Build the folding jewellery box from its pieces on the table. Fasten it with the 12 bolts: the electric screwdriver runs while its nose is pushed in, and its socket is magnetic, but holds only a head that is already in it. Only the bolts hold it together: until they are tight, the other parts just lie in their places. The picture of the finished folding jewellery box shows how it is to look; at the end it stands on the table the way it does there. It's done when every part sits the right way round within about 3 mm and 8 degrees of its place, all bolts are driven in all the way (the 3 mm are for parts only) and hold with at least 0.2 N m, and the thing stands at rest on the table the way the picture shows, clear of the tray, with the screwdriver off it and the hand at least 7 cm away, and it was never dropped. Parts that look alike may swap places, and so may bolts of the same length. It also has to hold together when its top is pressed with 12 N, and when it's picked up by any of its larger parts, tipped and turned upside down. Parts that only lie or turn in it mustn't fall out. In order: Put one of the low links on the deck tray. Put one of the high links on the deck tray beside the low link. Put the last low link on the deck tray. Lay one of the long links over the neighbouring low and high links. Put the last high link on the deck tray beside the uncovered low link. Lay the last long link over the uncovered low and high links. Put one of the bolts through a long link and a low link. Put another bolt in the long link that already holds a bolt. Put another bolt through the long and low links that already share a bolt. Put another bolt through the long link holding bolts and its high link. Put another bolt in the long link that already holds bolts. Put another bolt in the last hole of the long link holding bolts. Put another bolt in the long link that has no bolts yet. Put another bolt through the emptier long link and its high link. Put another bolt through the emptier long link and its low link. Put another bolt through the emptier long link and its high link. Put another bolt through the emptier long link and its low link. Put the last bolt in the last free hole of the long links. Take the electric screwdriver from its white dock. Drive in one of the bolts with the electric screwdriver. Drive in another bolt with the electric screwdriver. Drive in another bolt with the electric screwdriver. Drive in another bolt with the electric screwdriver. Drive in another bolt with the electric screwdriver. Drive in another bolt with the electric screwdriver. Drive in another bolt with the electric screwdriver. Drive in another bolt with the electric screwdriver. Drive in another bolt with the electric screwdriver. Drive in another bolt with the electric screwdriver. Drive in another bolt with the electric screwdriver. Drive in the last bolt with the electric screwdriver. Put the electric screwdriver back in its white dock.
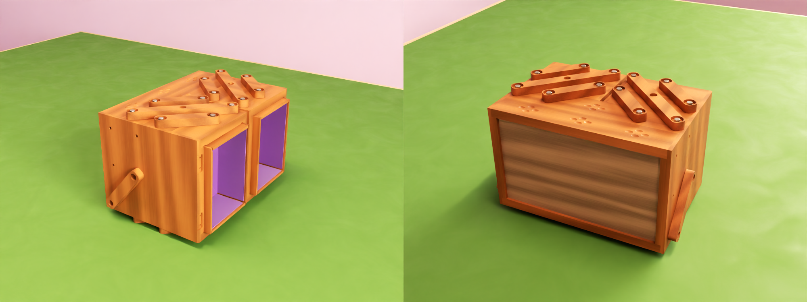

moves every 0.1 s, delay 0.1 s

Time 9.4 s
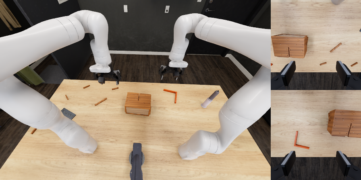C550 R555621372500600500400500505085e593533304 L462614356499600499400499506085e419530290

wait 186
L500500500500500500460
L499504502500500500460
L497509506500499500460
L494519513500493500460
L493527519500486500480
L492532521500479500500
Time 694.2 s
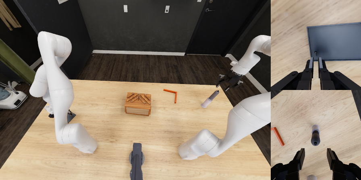C550 R657643372500600500584500446050e619539307 L367696348507600499416507553010e411558361

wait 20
L498502497498498499500
L497504494496496497500
L496507493495496496500
L496508493495496496500
L498509495e492515513
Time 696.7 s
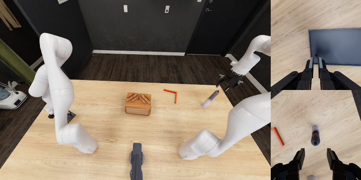C550 R657643372500600500584500446050e619539307 L365698345512599494414513549010e408563366

L499509498499499499500
L499508500
L498506500
L498503501504503503500
L497502501508507506500
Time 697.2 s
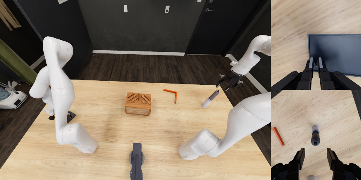C550 R657643372500600500584500446050e619539307 L364702345513599493413515547010e405566368

L498501499506506505500
L500502498
hold
hold
hold
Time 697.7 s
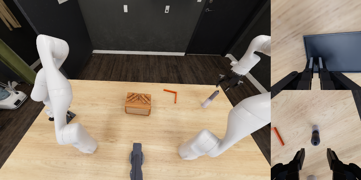C550 R657643372500600500584500446050e619539307 L364702345507600499416506554010e404562365

L500502499500500500490
hold
hold
hold
hold
hold
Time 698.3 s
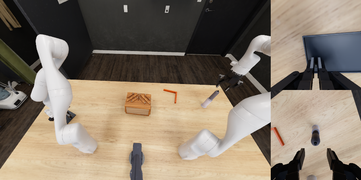C550 R657643372500600500584500446050e619539307 L364702345507600500416506554006e404562365

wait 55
L501498499
L501492500
L508485508500503499500
L518480519500507498500
L527482525500514496500
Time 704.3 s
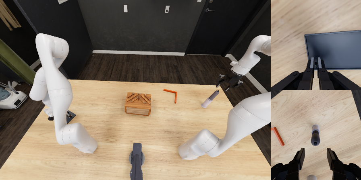C550 R657642372500600500584500446050e619539307 L366698347508600500417507556006e411558362

L527487526501522494500
L525491523502527492500
L521492519502528492500
L519493515503527492500
L519494514504526491500
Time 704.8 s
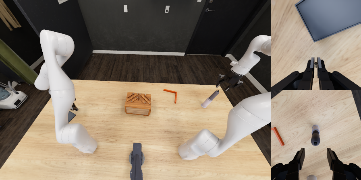C550 R657643372500600500584500446050e619539307 L379691358518598496449512585006e416554358

L520494512505526491500
L520494511506527491500e495497496
L520493511507526491500
L521492511507525491500
L522491511508525491500
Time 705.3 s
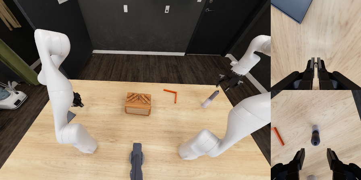C550 R657643372500600500584500446050e619539307 L390688365531595494498507600006e413552355

L521492510508526491500
L521492509509525491500
L523493508509525490500
L522493507510524490500
L523492507511524490500
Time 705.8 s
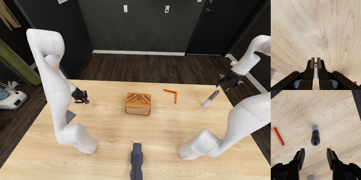C550 R657643372500600500584500446050e619539307 L402684370543590491543488589006e410551353

L522492507512523490500
L523493506512523489500
L523494506513523489500
L524493506513523489500
L523492506514522489500e495502501
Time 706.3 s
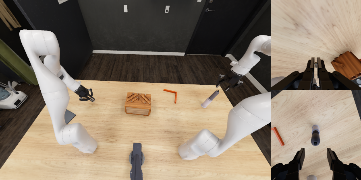C550 R657643372500600500584500446050e619539307 L414680373555583488571460558006e405551352

L522493506514521489500
L523494506515521489500
L523495505515521489500
L523494505516520489500
L523494506517520489500
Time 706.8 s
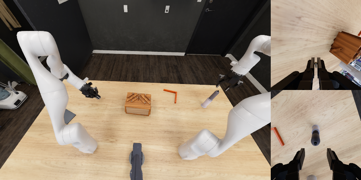C550 R657643372500600500584500446050e619539307 L426676376565574485576436513006e401552353

L523493505517519488500
L525493504517519488500
L525492503518518488500
L524491502518518488500
L523491502518517488500
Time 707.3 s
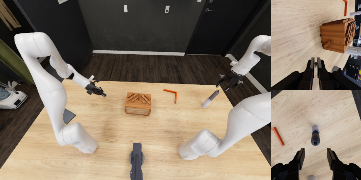C550 R656643372500600500584500446050e619539307 L439672378574565483557425465006e397554353

L523492502519516488500
L522493501519515488500
L523493500519515488500
L522493500519514488500
L522493500520513488500
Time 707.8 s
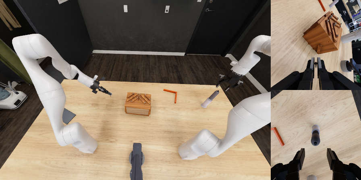C550 R657643372500600500584500446050e619539307 L451668378582554480525436428006e391557355

L520494499520512488500
L521493498519512489500
L520493497520512489500
L521494496520511489500e493508506
L522494495520510488500
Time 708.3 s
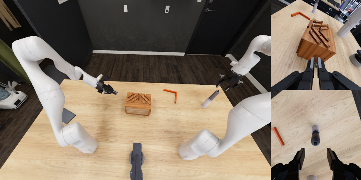C550 R656643372500600500584500446050e619539307 L462665377587544479495465406006e386561357

L524492494520510488500
L527491492519509490500
L533490491516507491500
L532495491511505494500
L525501494506502496500
